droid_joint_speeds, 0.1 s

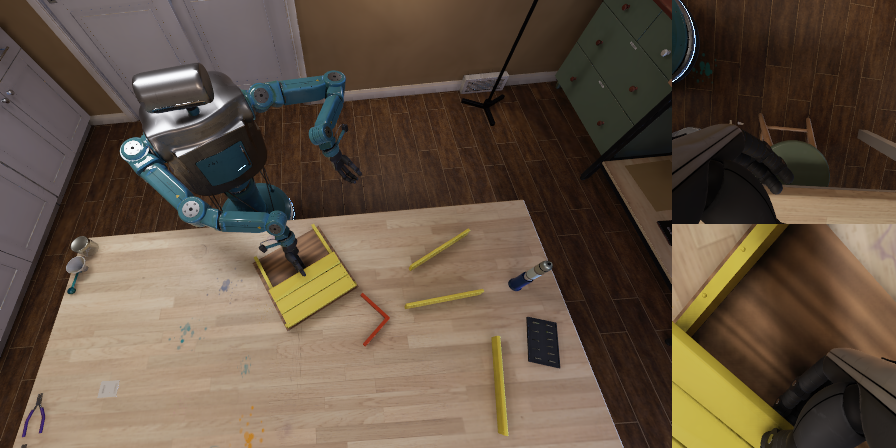R joints 89 -9 -85 48 47 -66 -116, 711 40 54, 93 1 -36, -36 5 -93, 6, tips 15 35 124, 21 54 126, 4 56 125. L joints 61 79 -48 129 54 -84 -110, 512 417 140, 86 36 -36, 34 12 93, 44, tips 15 -17 125, 21 -76 125, 4 -76 126. Torso joints 190. Base. Camera 1116 6 1157, -41 20 -89, 54 84 -6

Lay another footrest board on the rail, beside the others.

[-0.05, -0.02, -0.02, -0.06, -0.03, 0.06, 0.00, 1.00, 0.000, 0.000, 0.000, 0.000, 0.000, 0.000, 0.000, 0.000, 0.000, 0.00, -0.01, 0.00, -0.01, 0.00, 0.00, 0.00, 0.54, 0.000, 0.000, 0.000, 0.000, 0.000, 0.000, 0.000, 0.000, 0.000, 0.000, 0.000, 0.000, 0.00]
